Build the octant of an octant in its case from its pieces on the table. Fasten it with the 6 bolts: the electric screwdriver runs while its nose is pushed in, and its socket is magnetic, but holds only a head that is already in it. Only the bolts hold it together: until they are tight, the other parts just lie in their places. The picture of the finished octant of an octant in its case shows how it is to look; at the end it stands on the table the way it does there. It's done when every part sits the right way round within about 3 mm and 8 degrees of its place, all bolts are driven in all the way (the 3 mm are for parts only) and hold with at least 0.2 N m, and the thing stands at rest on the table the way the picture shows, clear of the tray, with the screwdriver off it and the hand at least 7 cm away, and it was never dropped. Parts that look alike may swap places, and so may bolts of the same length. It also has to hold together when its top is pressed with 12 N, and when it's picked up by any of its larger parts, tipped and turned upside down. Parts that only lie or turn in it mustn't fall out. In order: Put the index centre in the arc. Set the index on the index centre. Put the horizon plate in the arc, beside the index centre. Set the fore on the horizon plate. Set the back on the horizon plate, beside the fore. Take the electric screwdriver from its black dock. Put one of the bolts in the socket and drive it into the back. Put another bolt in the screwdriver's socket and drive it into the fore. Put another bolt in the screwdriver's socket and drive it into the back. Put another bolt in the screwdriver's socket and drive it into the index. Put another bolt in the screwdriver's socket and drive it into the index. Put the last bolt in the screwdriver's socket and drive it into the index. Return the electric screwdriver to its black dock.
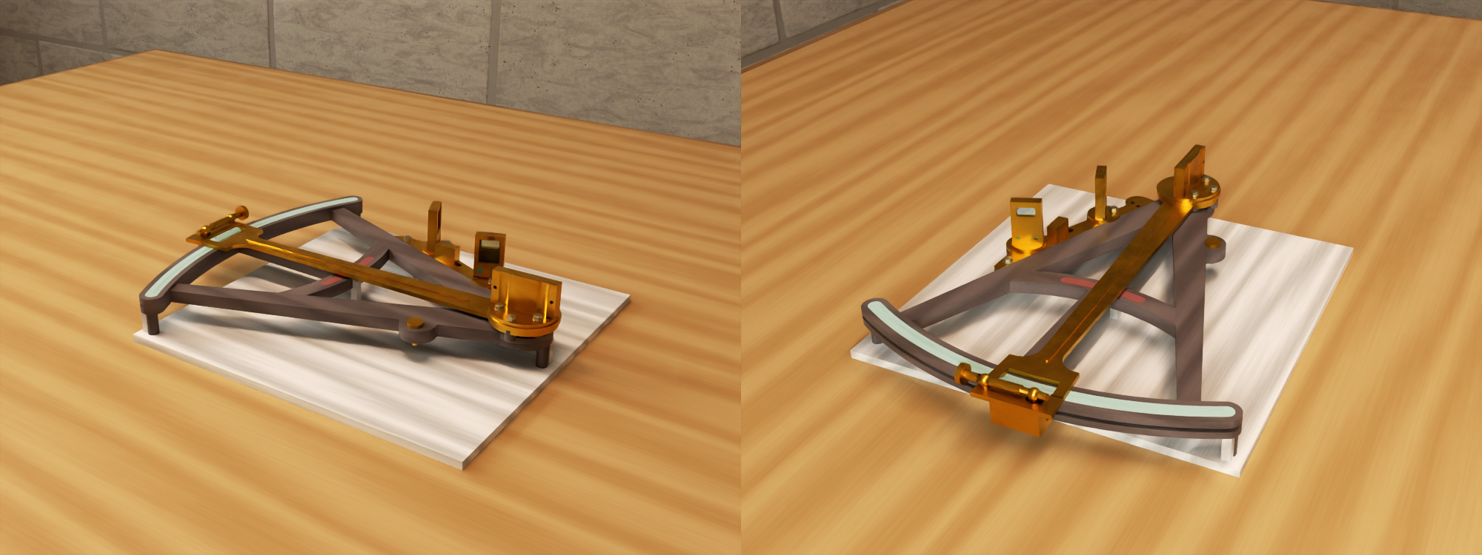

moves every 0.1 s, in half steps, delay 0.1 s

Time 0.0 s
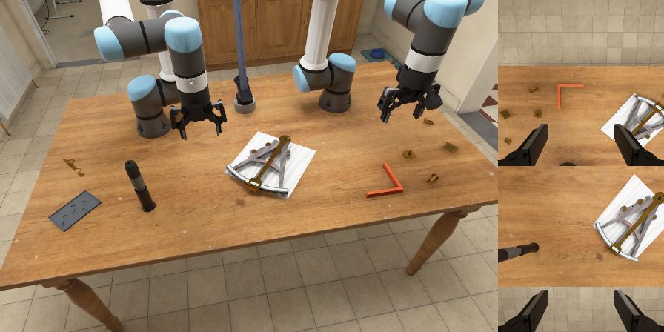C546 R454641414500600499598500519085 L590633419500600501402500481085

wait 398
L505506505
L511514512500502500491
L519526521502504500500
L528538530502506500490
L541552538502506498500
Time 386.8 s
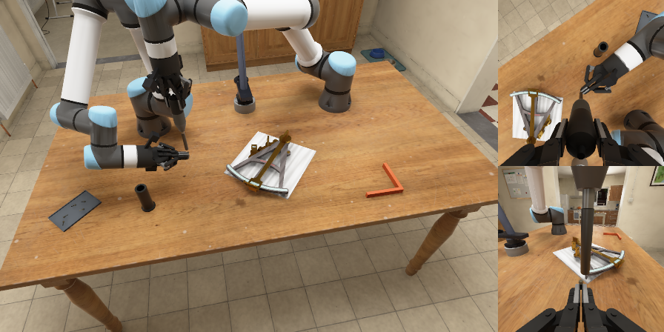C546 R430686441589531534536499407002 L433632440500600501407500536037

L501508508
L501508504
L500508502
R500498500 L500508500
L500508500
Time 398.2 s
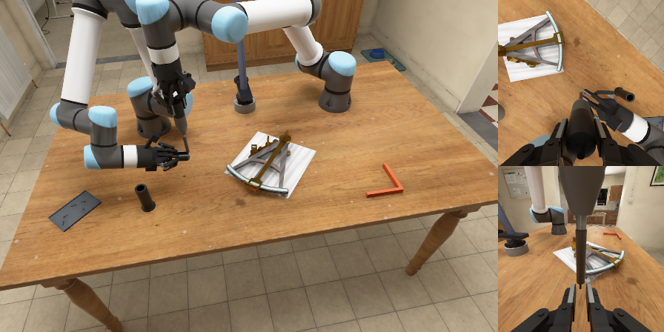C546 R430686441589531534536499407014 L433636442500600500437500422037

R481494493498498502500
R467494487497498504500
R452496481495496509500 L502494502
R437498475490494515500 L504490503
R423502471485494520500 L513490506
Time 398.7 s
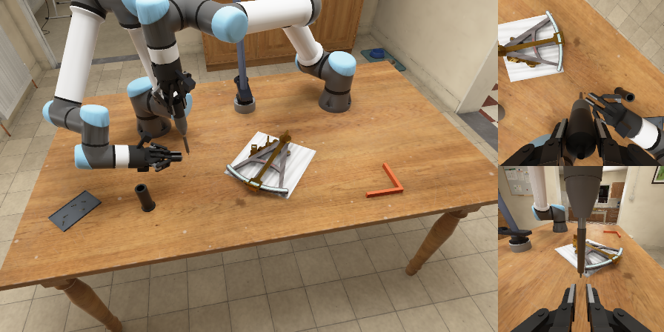C546 R424685438588534534537498407014 L433636442500600500437500422037

R415508468485492524500 L525494511
R412512466484492530500 L540496520
R410514462482492532503 L553500527
R410516462481494534503 L564506533
R410518464483496536495 L572514538500500498500
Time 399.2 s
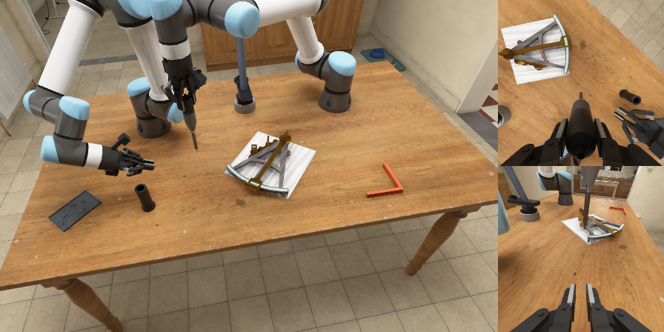C546 R399687429574560532544494411018 L442636446500600500437500422037

R410520462483496538500 L575516542
R410522462482498540500 L579516543
R410522462482502540500 L579516541
R406522461482504540500 L579514541
R410526464484504540500 L577514543
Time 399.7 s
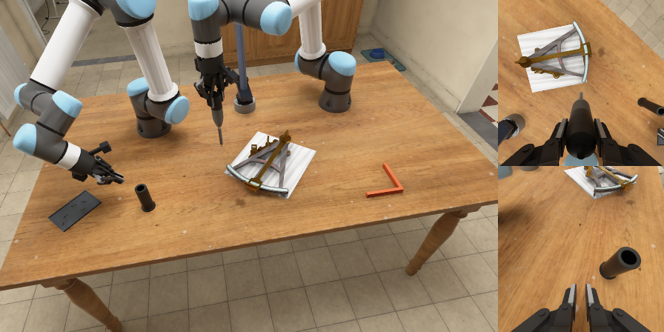C546 R374692418548585521547496412013 L463641457500600500437500422037

R410528464484506540500 L577514545
R412530466484508540500 L571518542
R412532466484510542500 L566520535
R425534470485510536500 L553524527500500498500
R441536476488508531500 L540526520
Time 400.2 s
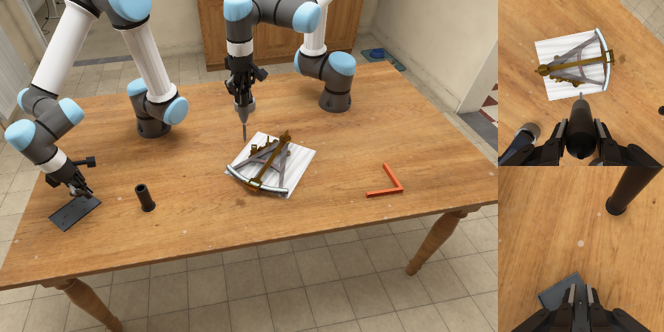C546 R349699408516599507542500409013 L483646469500600500437500422037

R456534482491506523500 L523528511
R473530488494504515500 L512524504
R487522494495502509500 L504518499
R496516497 L501512496
hold
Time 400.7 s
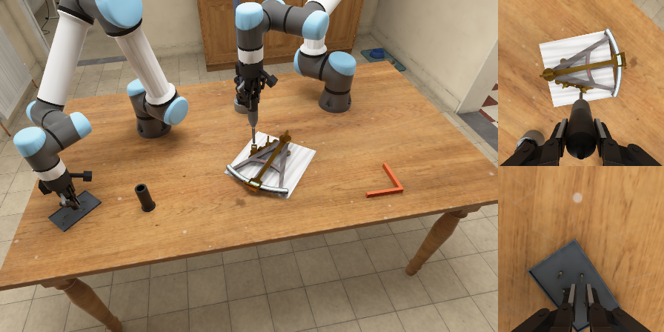C546 R338707404498600499537500407013 L489654471501600500437501422037

R502504500 L500500500
hold
hold
hold
hold
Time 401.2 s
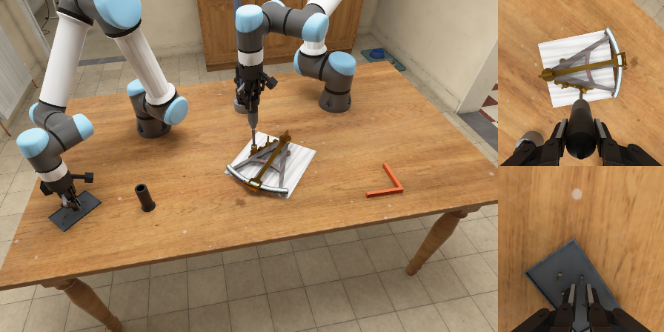C546 R338708404498600499537499407013 L489655471501600500437501422037

hold
hold
hold
hold
hold
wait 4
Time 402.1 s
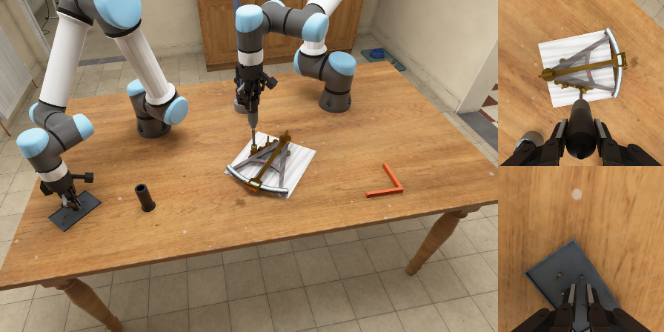C546 R338708404498600498537499407013 L489655471501600500437501422037

hold
hold
hold
hold
hold
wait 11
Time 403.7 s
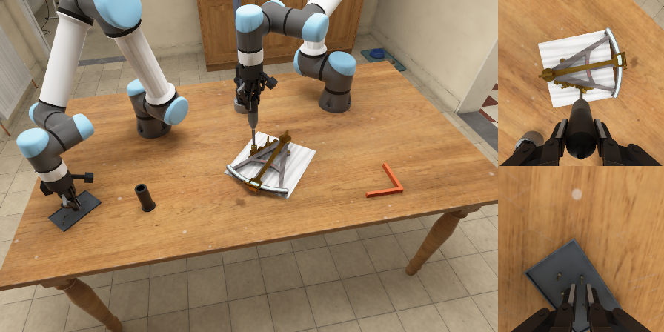C546 R338708404498600498537499407013 L489655471501600500437501422037

L498498498
L497502494
L497506494
L499508496
L500506498
L500502500
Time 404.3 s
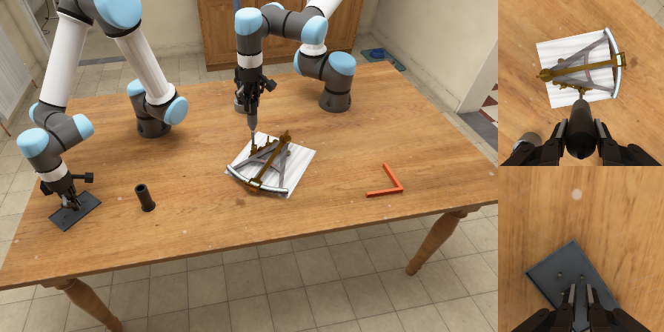C546 R338708404498600498537499407013 L489656470501600500437501422037

hold
hold
hold
hold
hold
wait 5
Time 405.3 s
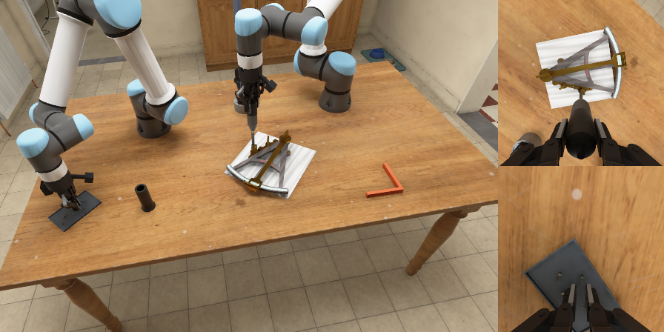C546 R338708404498600498537499407013 L489657470501600500437501422037

hold
hold
hold
hold
hold
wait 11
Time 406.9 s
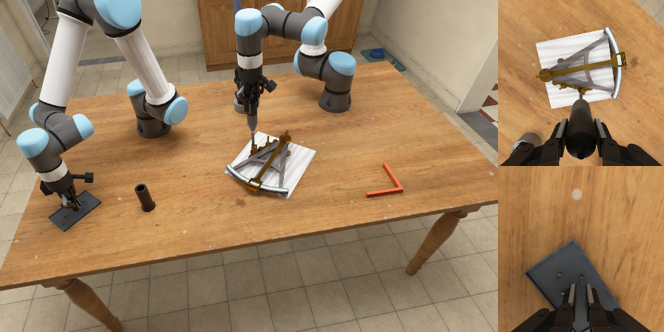C546 R338708404498600498537499407013 L489657470501600500437501422037

hold
hold
hold
hold
hold
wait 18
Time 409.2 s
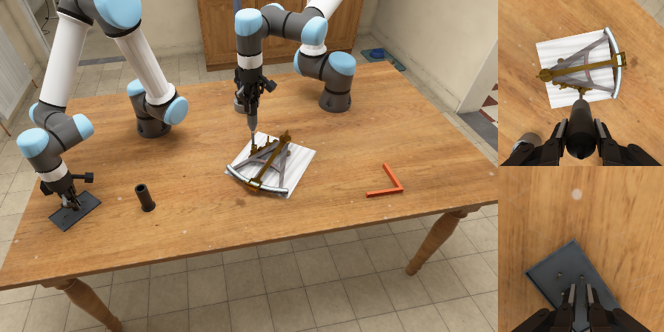C546 R338708404498600498537499407013 L489657470501600500437501422037

hold
hold
hold
hold
hold
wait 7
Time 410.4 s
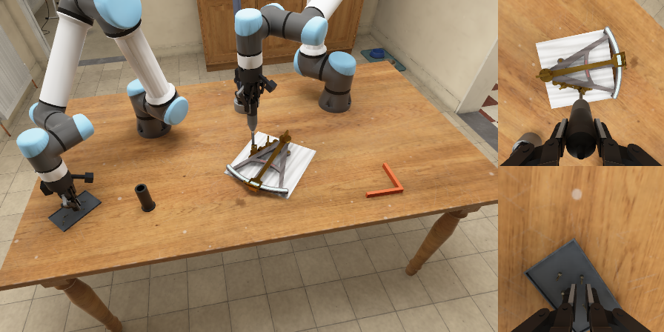C546 R338708404498600498537499407013 L489657470501600500437501422037

hold
L500500500
L500504500
L500508500
L500508500
L500506500
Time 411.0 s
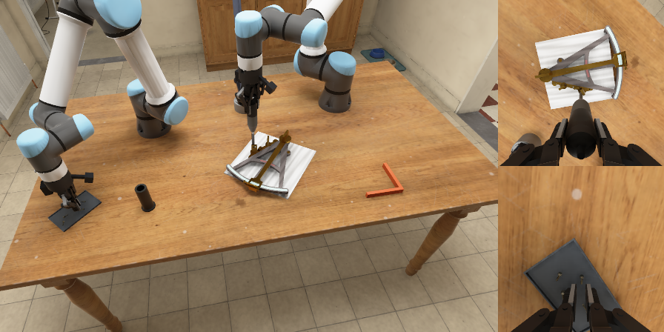C546 R338708404498600498537499407013 L489658470501600500437501422037

L500506500
L500508500
L500508500
L500508500
L500508500
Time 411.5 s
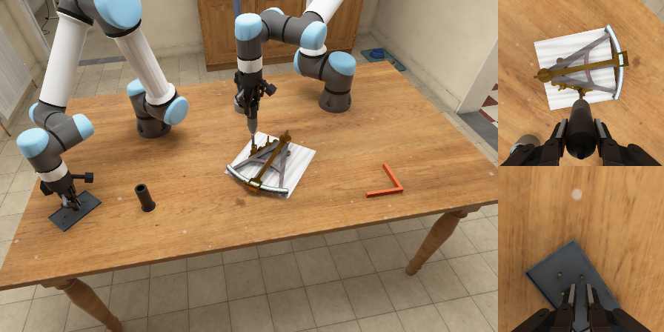C546 R338708404498600498537499407013 L489660470501600500437501422037

hold
hold
hold
L500506500
L500508500
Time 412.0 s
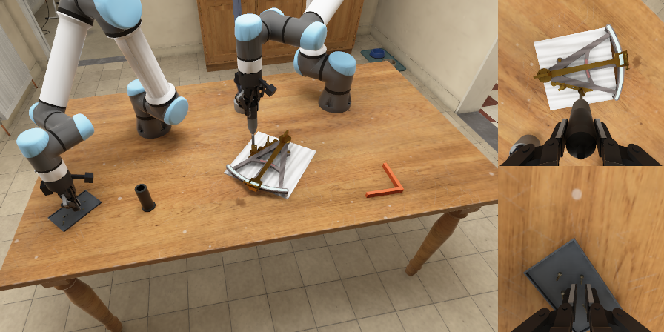C546 R338708404498600498537499407013 L488660470501600501437501422037

R498504500
R498508498500502500500
R500512498 L500506500498500500500
R500510498
R500508500500500502500
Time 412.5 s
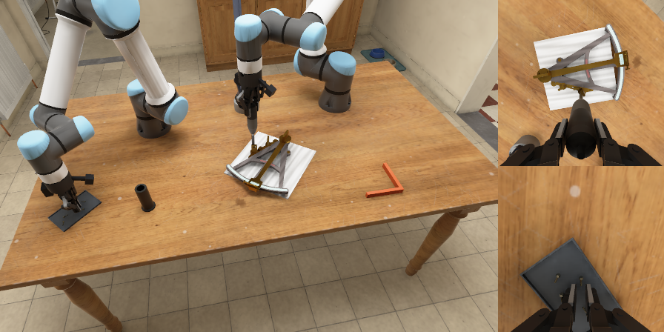C546 R338710404498600499536500407013 L488661470501600500437501422037

R500506500 L502508500
R500506500
R500508500
R500508500 L500506500
R500508500
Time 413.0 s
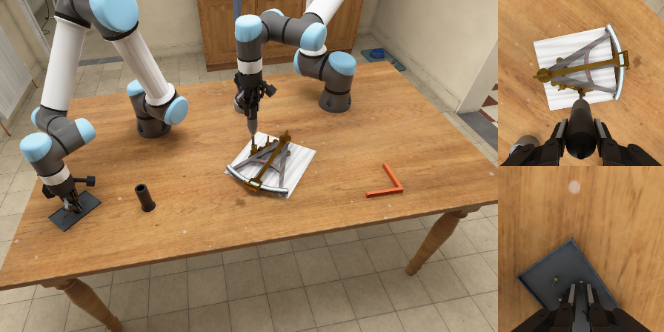C546 R338712403497600499536500407013 L489661470501600500437501422037

R500510500 L500508500
R500500500
hold
hold
hold
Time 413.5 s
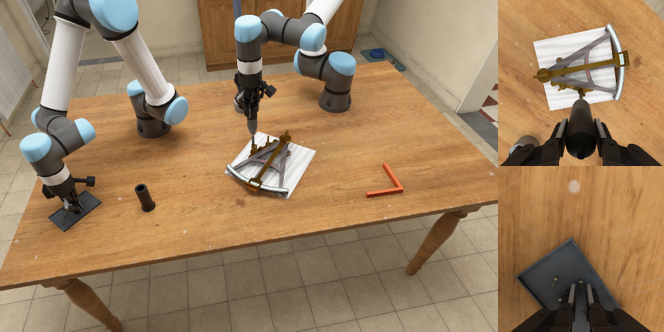C546 R338712403497600499536500407013 L488661470501600500437501422037

hold
R500500500500500500494
R500500500500500500494
R500500500500500500492
L502508500
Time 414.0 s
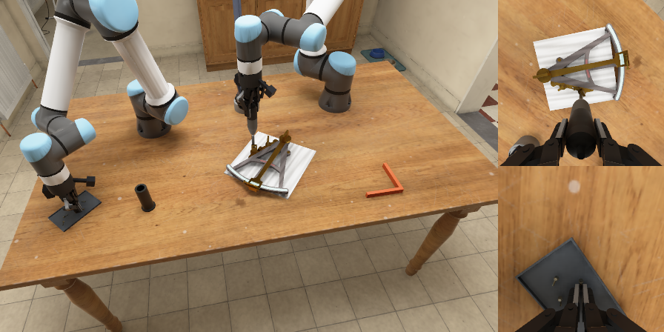C546 R338712403497600499536500407002 L488661470501600500437501422037

hold
L500506500
L500506500
hold
hold
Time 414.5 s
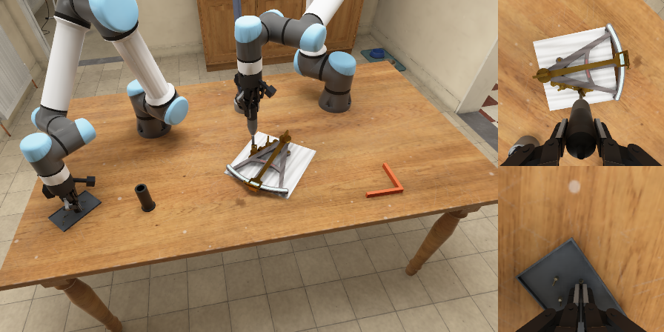C546 R338712403497600499536500407002 L488661470501600500437501422037

hold
hold
hold
L500506500
hold
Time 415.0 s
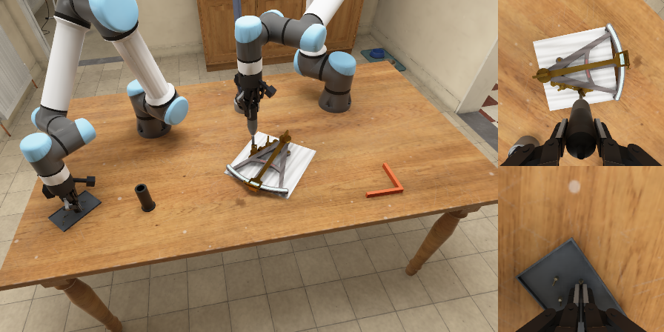C546 R338712403497600499536500407002 L488662470501600500437501422037

L500508500
hold
hold
hold
hold
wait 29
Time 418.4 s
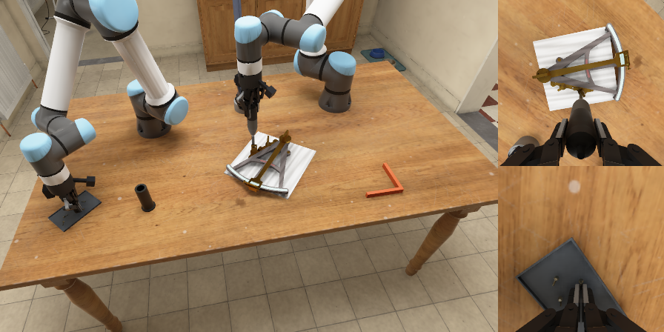C546 R338712403497600499536500407002 L488662470501600500437501422037

hold
hold
hold
hold
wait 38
R500496500 L500500500
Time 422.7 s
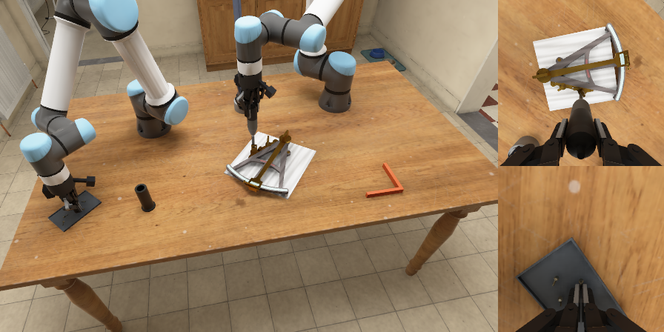C546 R338712403497600499536500407002 L488662470501600500437501422037

R500490500 L500492500
R508482503500498498500 L502484502
R517474510503496494500 L502478502
R530466520506492489500 L500464500
R542464530511488481500 L498458500
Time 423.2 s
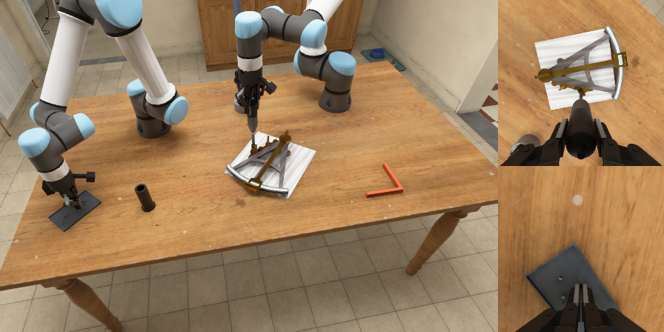C546 R340708405500600500538500408002 L489658470501600500437501422037

R559462540513484476500 L495454493500496500500
R572464548514480472500 L490456486500492500500
R582464551516478470500 L479454473500488500500
R586468550518480468500 L471456462500486500500
R588472548520482468500 L464460453500484500500
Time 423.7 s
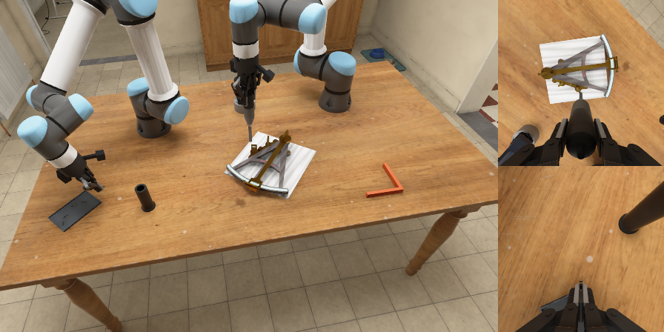C546 R359698417521597513554500416002 L485646466502600500442501418037

R590476549520482468500 L457462446500480502500
R593480547520482468500 L455464441500478502500
R595484543520484468500 L456466439500480502500
R596486537522486469500 L456472439500480500500
R598486534522488471500 L455476441498480500500
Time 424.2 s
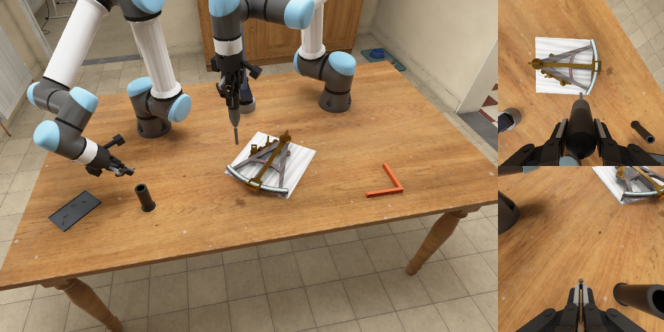C546 R382693428540585533566498425002 L475637452501600500457501410037

R597486525522488471500 L459486448498482502500
R596488519522490473500 L464496455500486502500
R599490515524492473500 L472508466500490500500
R601490514524494475500 L481510475500492500500
R602494510524494475500 L490510486
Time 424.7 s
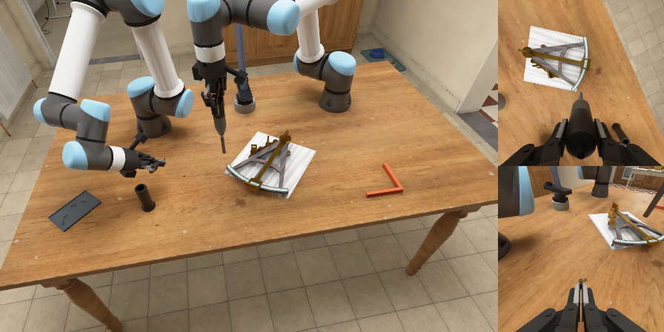C546 R412689436555562555573495432002 L464635438501600500472500404037

R602498504523496477500 L499508494500498502500
R603502500525496479500 L500504498
R603504498525498479500
R602506496525500481500
R596508493522500485500
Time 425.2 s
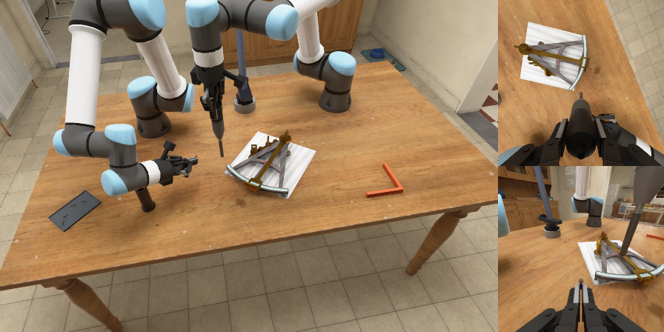C546 R440689436562537569576496435002 L463637437501600500474500403037

R584510491520500487500
R568510493518500488500
R547510496513502492500
R531508498509502495500
R516504498
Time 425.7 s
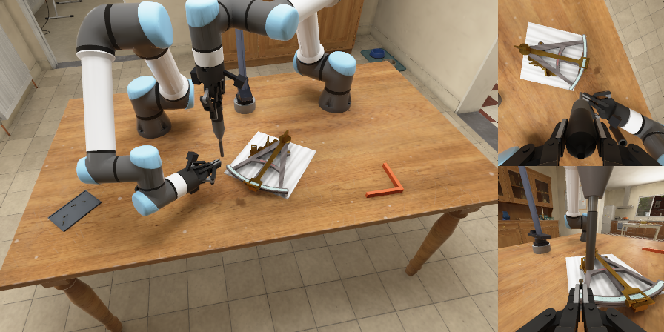C546 R459691435564520574576498435002 L463637437501600500474500403037

hold
hold
hold
R500500500
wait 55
L496504501
L494512503
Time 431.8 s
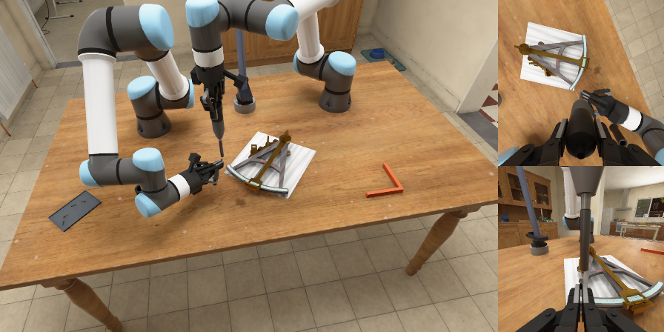C546 R460691435564519574576499435002 L463637437501600500474500403037

L494514503
L498512500
hold
hold
hold
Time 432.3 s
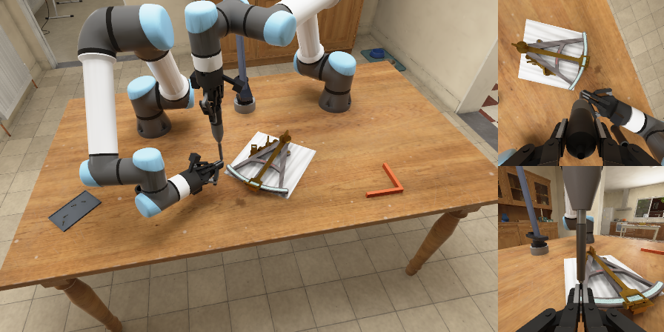C546 R460691435564519574576499435002 L462640437501600500474500403037

hold
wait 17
L500500500
L500504500
L500502500500512500500
L500500500500528500500
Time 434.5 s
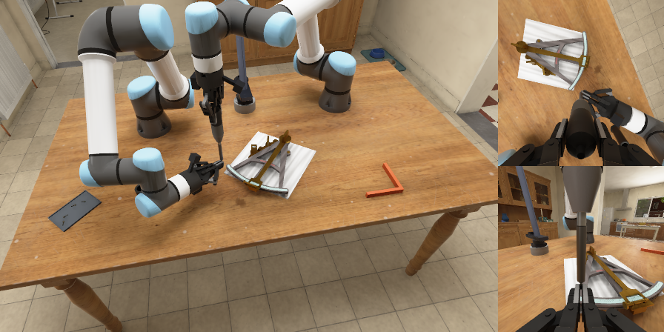C546 R460691435564519574576499435002 L462641437501600500473500404037

L500498500500536500500
L500498500500536500500
L500498500500536500500
L500498498500536500500
L500498498500536500500
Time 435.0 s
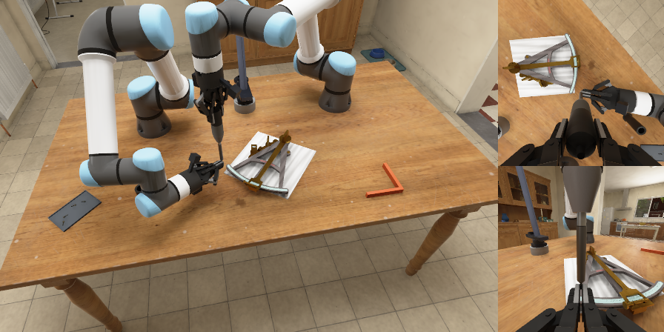C546 R460691435564519574576499435002 L462641437501600500442500418037

L500498500500534500500
L500498500498536500500
L500498500498536500500
L500500500500536500500
L500498500500536500500
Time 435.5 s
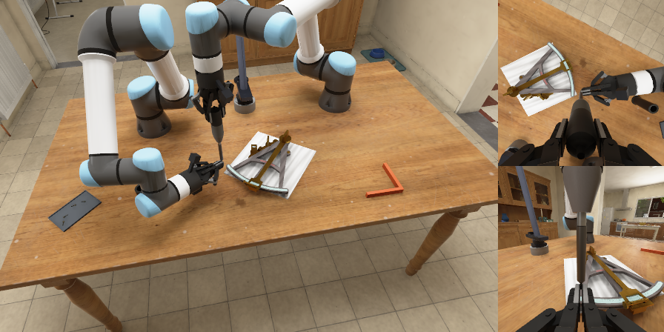C546 R460691435564519574576499435002 L462641437500600500418500443037

L500498500500536500500
L500498500500534500500
L500498498500536500500
L500498498500536500500
L500498498500536500500
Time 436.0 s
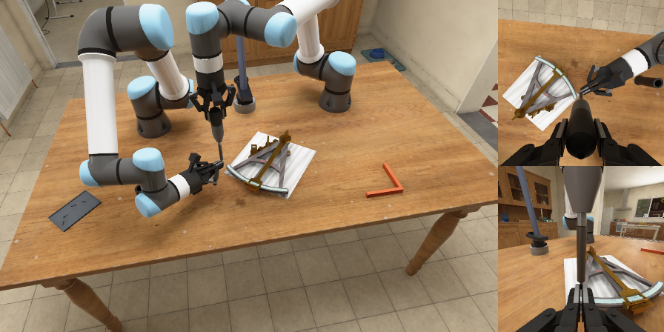C546 R460691435564519574576499435002 L462641437500600500403500475037

L498498500498534500500
L498500500498522500500
L500502500
L500502498500502502500
R500498500
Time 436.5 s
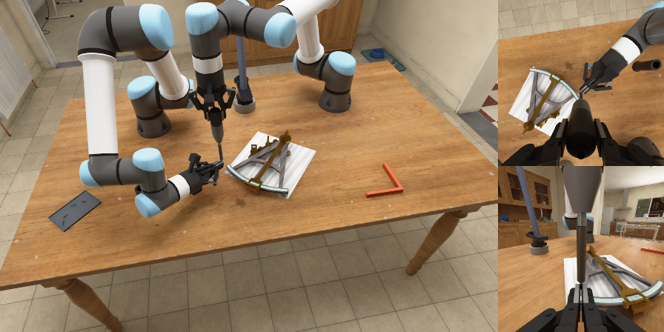C546 R460692435564520574576499435002 L462641437500600500400500495037

hold
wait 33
L500498500
L500498500498496500500
L500498500498482500500
L500498500500468500500
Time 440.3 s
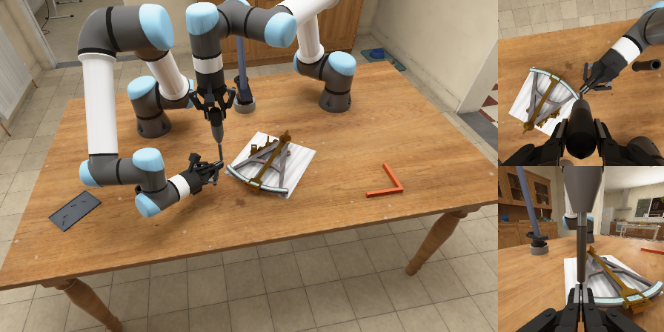C546 R460691435564519574576499435002 L462641437500600500400500494037

L500498500500464502500
L500498500498464502500
L498498500498464500500
L498496498500464500500
L500496498500464500500
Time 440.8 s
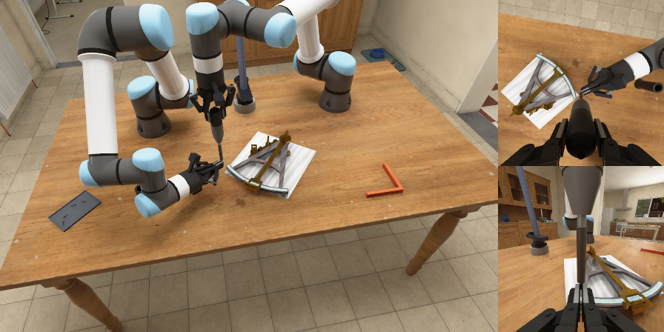C546 R460691435564519574576499435002 L462641437500600500407500462037

L500496500498464502500
L500496500498464502500
L500496500498464500500
L500496500500464500500
L500496500500464500500
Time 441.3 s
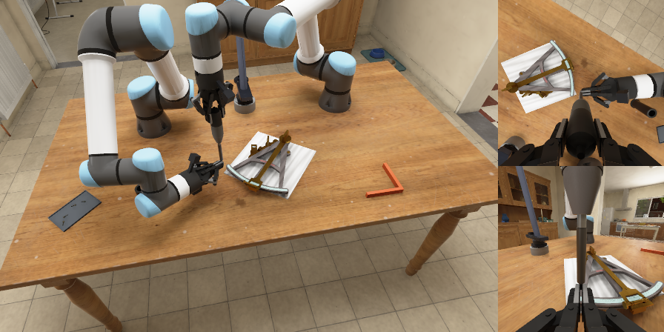C546 R460691435564519574576499435002 L462641437501600500426500433037

L500496500498464500500
L500496502498464500500
L500496500500464500500
L500496500500464500500
L500496500500464500500
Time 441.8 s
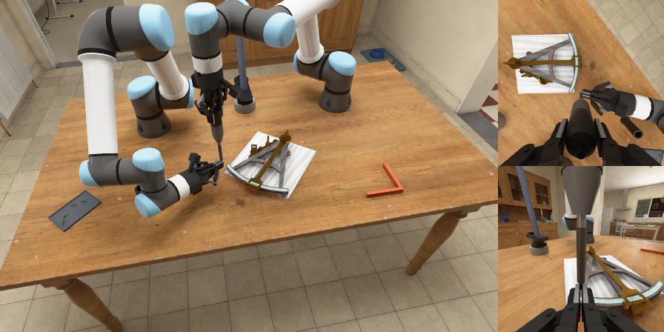C546 R460691435564519574576499435002 L462641437501600500454500411037

L500496500500470500500
L500498500500482502500
hold
hold
hold
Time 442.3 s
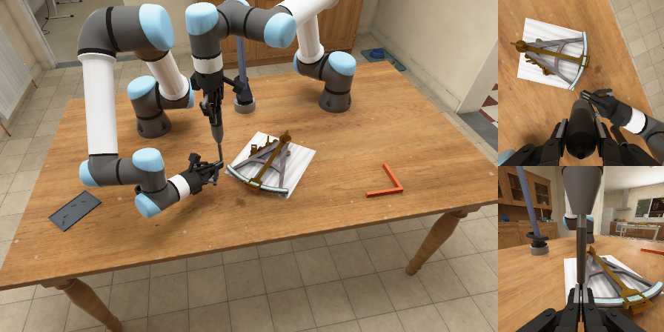C546 R460691435564519574576499435002 L462641437501600500474500403037

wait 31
R500502500500500500514
R500502500500500500508
hold
hold
hold
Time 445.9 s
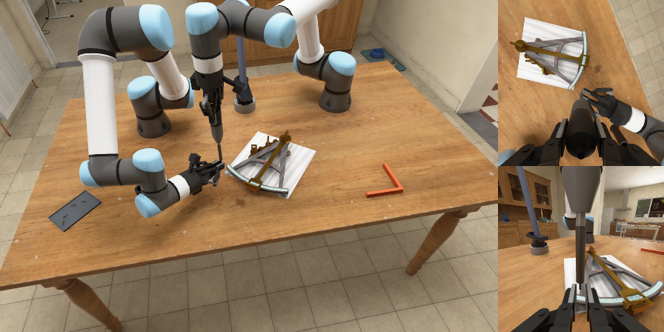C546 R460692435564519574576499435014 L462641437500600500474500403037

hold
hold
hold
hold
hold
hold
hold
hold
hold
hold
hold
hold
L500498500
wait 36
R500498500
R497498495
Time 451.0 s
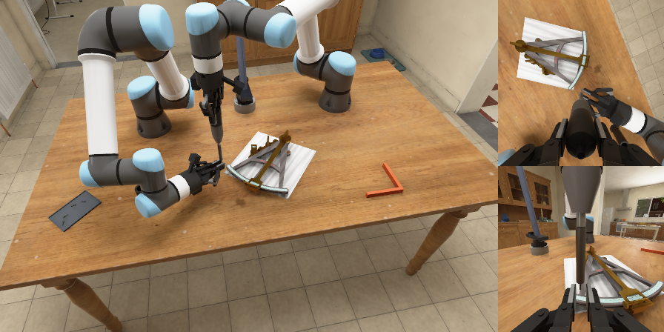C546 R460692435564519574576499435014 L462641437500600500474500403037

R491496491500500502500
R480492485501502504500
R468486482503504510500
R455478478504506519500 L502492502
R443468476507508525500 L505486505
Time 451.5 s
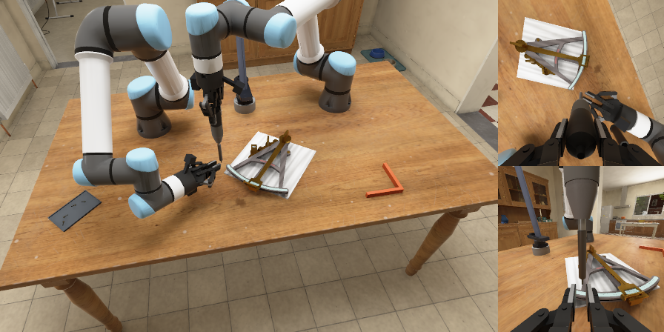C546 R456690432564521573575503434014 L462641437500600500474500403037

R433462477508510533500 L515480512
R426460480509514540500 L523476523
R420460481508516544500 L536472535
R416464482510520546500 L550472545
R414472480510522546500 L559478553500500498500
